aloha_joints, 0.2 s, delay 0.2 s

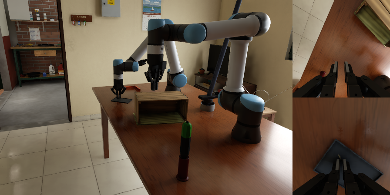R joints -13 18 121 140 93 -101, 562 -411 32, -1 -5 -100, -100 4 1, 6. L joints 1 2 95 97 90 -60, 558 280 301, -1 0 -100, -87 -49 1, 14. Camera 963 1176 561, -36 -88 -31, -93 37 2
[0.012, 0.028, 1.663, 1.687, 1.569, -1.048, 0.17, -0.229, 0.310, 2.120, 2.437, 1.619, -1.764, 0.07]

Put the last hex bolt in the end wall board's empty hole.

[0.012, 0.028, 1.662, 1.687, 1.569, -1.048, 0.17, -0.229, 0.321, 2.125, 2.453, 1.619, -1.765, 0.04]
